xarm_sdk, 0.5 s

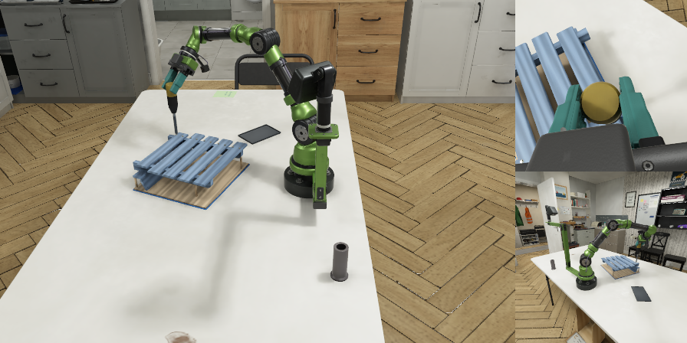R 491 -185 280, 46 54 -70, 77 -64 0, 36. Camera 27 1501 971, 8 -85 -52, -100 -8 -3
arm.set_servo_cartesian([490.8, -184.8, 279.5, 179.8, -45.2, 50.3])
arm.set_gripper_position(324)

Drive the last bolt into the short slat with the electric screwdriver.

arm.set_servo_cartesian([490.4, -186.2, 271.8, 180.0, -45.0, 50.2])
arm.set_gripper_position(1)
